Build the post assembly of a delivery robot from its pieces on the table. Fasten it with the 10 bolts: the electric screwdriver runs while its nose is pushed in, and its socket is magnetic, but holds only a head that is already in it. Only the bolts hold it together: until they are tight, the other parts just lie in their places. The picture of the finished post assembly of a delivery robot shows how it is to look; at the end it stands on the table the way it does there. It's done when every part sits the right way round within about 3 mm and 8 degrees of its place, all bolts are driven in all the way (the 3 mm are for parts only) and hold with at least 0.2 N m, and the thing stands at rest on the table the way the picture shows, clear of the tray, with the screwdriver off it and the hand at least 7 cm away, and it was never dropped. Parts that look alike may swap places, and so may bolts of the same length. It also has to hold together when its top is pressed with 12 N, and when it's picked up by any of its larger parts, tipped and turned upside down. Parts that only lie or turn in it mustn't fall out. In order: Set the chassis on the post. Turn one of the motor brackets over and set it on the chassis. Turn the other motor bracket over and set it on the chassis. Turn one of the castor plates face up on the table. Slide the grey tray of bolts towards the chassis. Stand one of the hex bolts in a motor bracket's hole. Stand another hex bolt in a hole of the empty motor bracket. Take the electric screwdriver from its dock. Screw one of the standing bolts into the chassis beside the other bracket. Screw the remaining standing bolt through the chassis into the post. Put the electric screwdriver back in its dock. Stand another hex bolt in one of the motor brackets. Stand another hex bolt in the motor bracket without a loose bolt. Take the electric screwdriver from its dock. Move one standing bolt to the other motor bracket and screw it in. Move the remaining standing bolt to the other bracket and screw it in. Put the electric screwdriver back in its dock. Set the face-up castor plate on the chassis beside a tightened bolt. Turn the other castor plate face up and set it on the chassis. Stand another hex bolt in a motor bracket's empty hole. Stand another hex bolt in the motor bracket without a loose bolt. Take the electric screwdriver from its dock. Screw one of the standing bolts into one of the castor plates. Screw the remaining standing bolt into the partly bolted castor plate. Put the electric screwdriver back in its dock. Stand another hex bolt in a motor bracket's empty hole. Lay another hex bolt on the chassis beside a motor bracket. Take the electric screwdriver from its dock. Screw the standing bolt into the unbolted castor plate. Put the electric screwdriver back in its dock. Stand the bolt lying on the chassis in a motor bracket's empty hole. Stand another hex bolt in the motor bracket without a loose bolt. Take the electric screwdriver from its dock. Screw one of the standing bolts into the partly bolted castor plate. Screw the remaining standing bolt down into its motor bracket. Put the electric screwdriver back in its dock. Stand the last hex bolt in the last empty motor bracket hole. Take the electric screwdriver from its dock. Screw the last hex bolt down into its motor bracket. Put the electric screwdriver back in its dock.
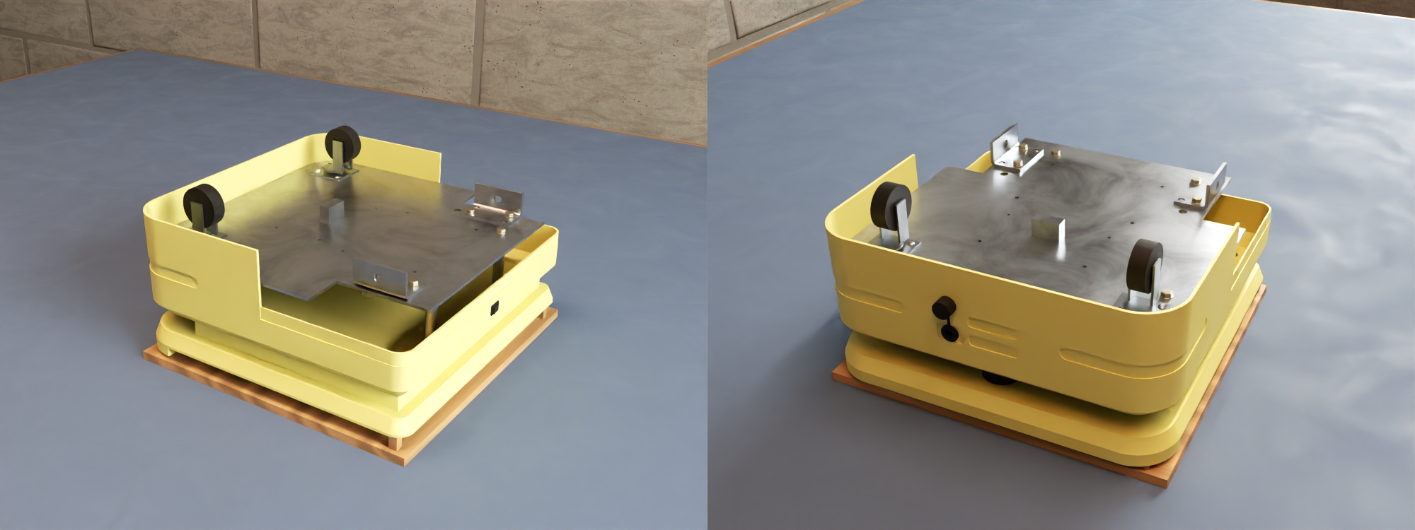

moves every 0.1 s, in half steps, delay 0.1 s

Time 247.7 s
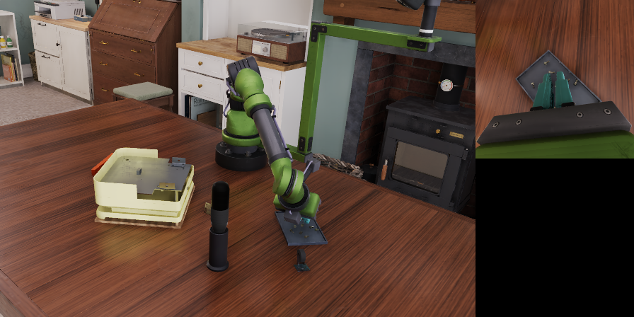C524 R549647496531572562589500455011e508565523

hold
hold
Re510496502
R500502500
R500504500
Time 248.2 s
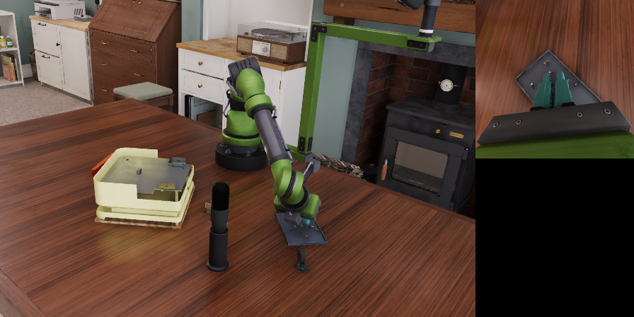C524 R549647496531572562589500455011e508565523

R500506500
R500508500
R500508500
R500506500
R500504500
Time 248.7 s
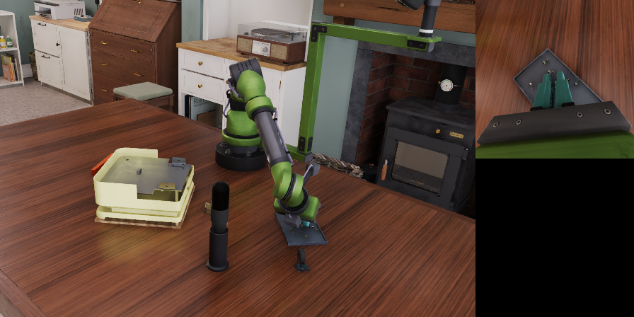C524 R549649496531572562589500455011e509566522

R500506500
R500506500
R500506500
R500500500
hold
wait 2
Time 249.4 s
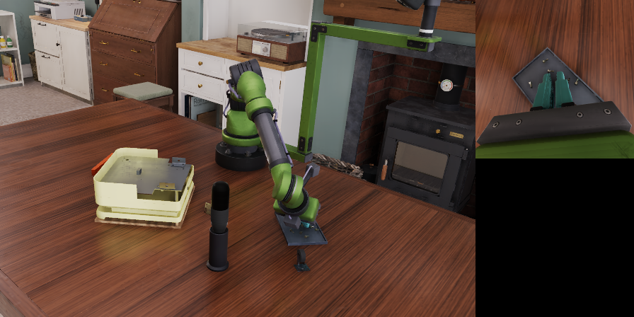C524 R549650496531572562589500455011e509567522

hold
R500500500500500500489
hold
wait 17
R497488501
R494466500497500501500
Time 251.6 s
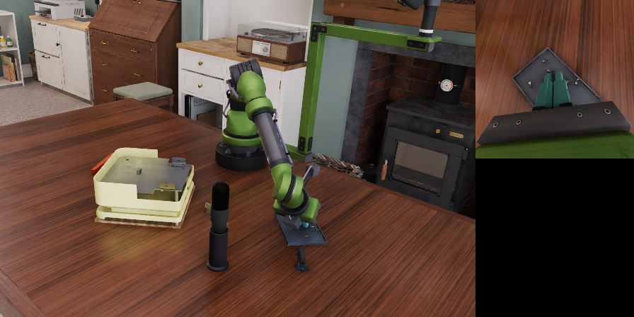C524 R549650496531572562589500455006e509567522

R474452501490500505500
R445448502482500508500
R419452505477500510500
R408458505476498512500
R405462506476498512500
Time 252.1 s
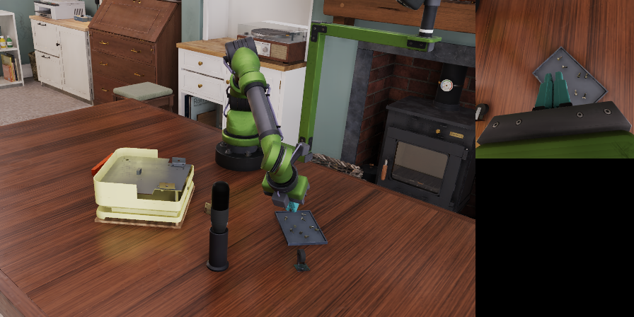C524 R536637497527582551589499455006e503549534

R403466505476498512500
R401470507476498512500
R401472507476498512500
R401472507475498514500
R399474506475500514500
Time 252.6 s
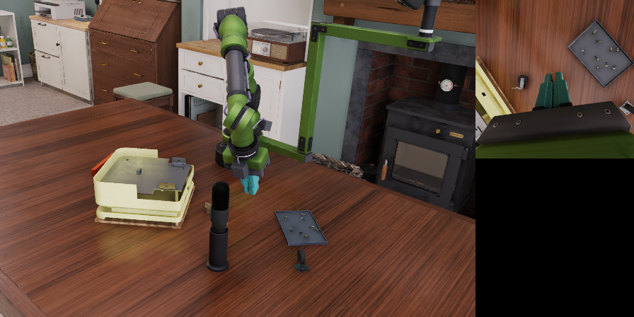C524 R513630498518593534590499457006e499537546

R399476506476500512500
R399476506476498512500
R399476506476498512500
R399478506476498512500
R404486504478500513500
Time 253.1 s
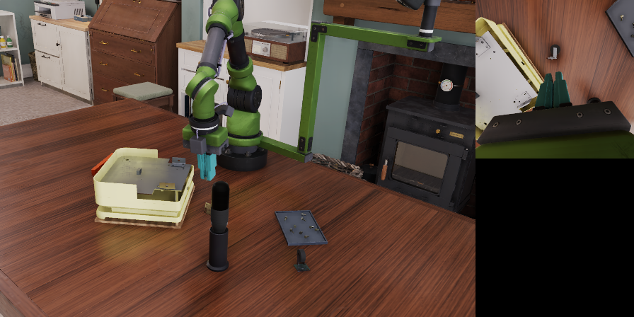C524 R486623500506599512591499458006e496529561

R417496504480500512500
R443510504486500509500
R474524501492500503500
R496524500
hold
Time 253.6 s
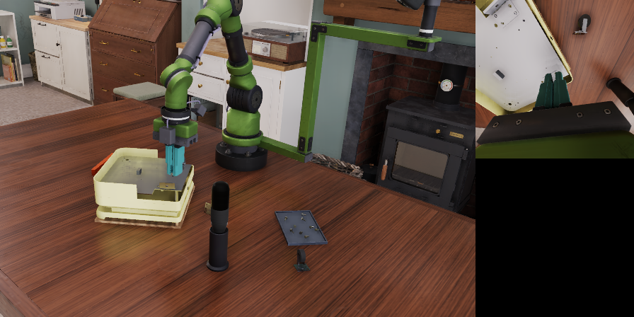C524 R468624501498600497591500458006e494528566

hold
R501500498
hold
R500500500
hold
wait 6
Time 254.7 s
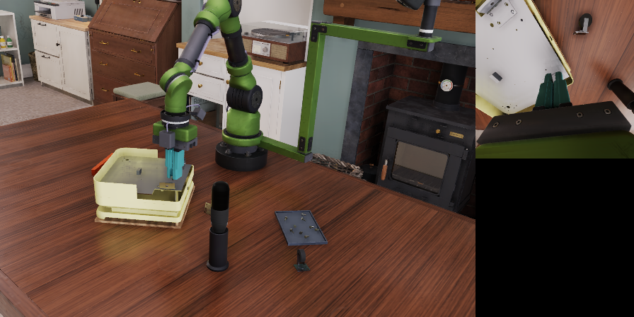C524 R468625501498600497591500458006e494528565

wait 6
R502502501
R503504503
R502508501
R500508500
R500510500
R500510500
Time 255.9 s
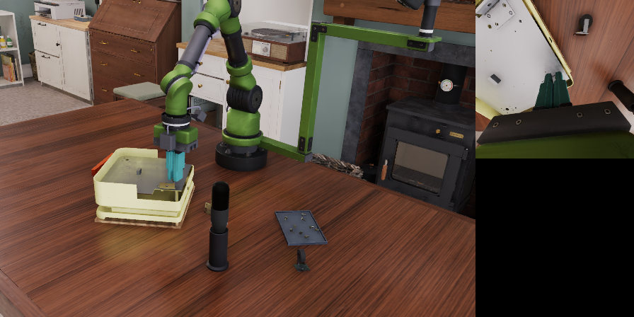C524 R468627502498600497591500458006e494528565

R500510500
R500508500
R500508500
R500510500
R501508503
